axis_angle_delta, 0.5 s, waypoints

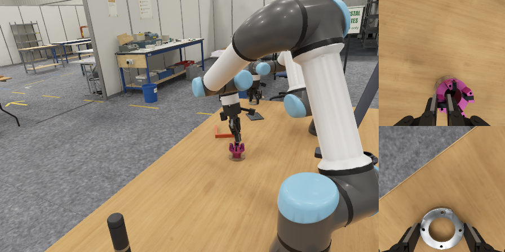R 523 -767 21, 0 -1 -100, -81 58 0, 68. L 387 -48 90, -23 10 -97, -15 98 14, 14. Camera 34 938 586, 48 -79 -38, -87 -49 -8

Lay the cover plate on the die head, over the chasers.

right position: 0.0 0.0 -0.1; rotation: -0.12 -0.06 0.99 0.5; gripper: 6.3
left position: 0.1 -0.3 -0.1; rotation: 0.99 0.11 -0.02 1.0; gripper: 0.8
